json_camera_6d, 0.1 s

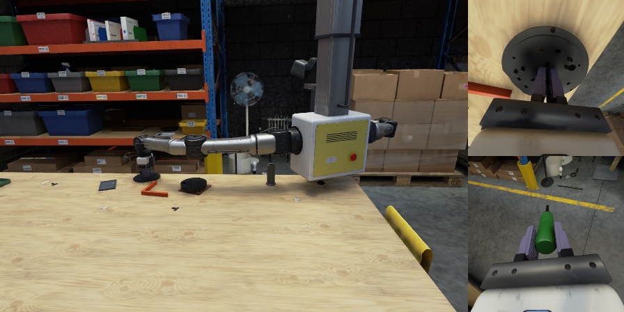R 550 -208 2027, -33 18 93, 92 -13 36, 30. L -460 96 1556, 2 95 31, 10 -31 95, 7. Base. Camera 583, -3 -95 -31
{"right": {"position": [0.550, -0.208, 2.027], "rotation": [-0.186, -0.976, 0.118, 0.924, -0.133, 0.359], "gripper": 0.030}, "left": {"position": [-0.460, 0.096, 1.556], "rotation": [-0.995, -0.012, 0.103, 0.102, -0.307, 0.946], "gripper": 0.007}, "base": [0.000, 0.000, 0.000]}

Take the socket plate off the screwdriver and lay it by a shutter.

{"right": {"position": [0.550, -0.209, 2.027], "rotation": [-0.184, -0.976, 0.113, 0.924, -0.133, 0.359], "gripper": 0.000}, "left": {"position": [-0.459, 0.098, 1.557], "rotation": [-0.995, -0.012, 0.102, 0.101, -0.307, 0.946], "gripper": 0.000}, "base": [0.000, 0.000, 0.000]}
